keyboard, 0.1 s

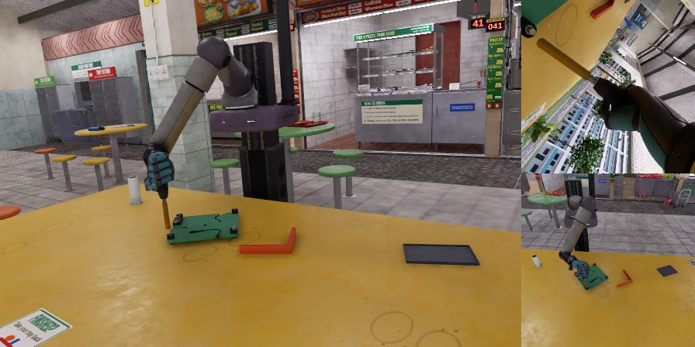R -317 226 1007, -39 7 -92, 92 5 -39, 0, tips 35 64 102, 20 39 66, 6 39 65, -10 36 61, -23 35 55. Base. Camera 421, -2 22 98, 100 8 0

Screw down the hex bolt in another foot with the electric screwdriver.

> d1 f3 w1
